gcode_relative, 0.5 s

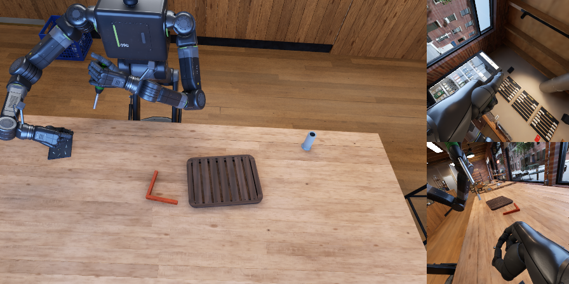R 439 -230 892, -65 45 -61, 53 84 5, 0, tips 17 41 106, 19 53 107, 7 45 63, -10 43 56, -22 42 51. L 366 -70 1220, -60 -76 25, -78 49 -40, 0, tips 66 -94 79, 22 -42 76, 5 -40 76, -11 -37 74, -29 -48 78. Base. Camera 1212 330 1881, -61 3 -79, -2 100 6

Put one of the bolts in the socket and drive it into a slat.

T1 G91 G1 X9.1 Y32.6 Z19.6 A3.9 B12.6 C-8.4 S0.0
T2 M100 (ring) 0.0 1.2 -1.4
T2 M100 (little) 0.6 1.0 -0.4
